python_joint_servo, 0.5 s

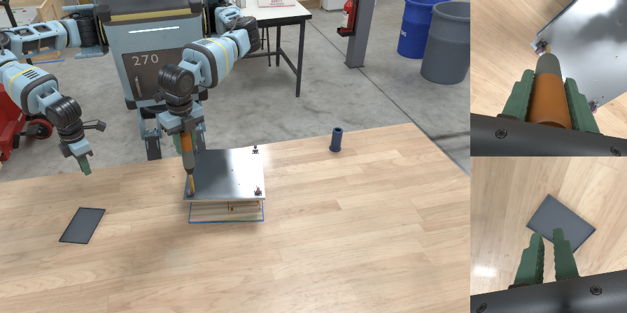R joints 122 44 -125 100 -81 65 -71, 483 -268 192, 0 0 -100, 86 51 0, 12. L joints 114 8 -100 59 -77 87 -104, 580 50 295, 0 0 -100, -43 90 0, 34. Torso joints 485. Base. Camera 1445 56 927, -77 12 -62, 18 98 -4
right.servo_j([2.128, 0.773, -2.181, 1.747, -1.417, 1.140, -1.235])
right.gripper.move(0.012)
left.servo_j([1.994, 0.136, -1.751, 1.032, -1.350, 1.516, -1.818])
left.gripper.move(0.034)
torso.move(0.485)
base.move(0.000, 0.000, 0.000)

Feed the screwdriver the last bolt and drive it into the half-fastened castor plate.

left.servo_j([1.986, 0.131, -1.750, 1.011, -1.346, 1.519, -1.834])
left.gripper.move(0.001)
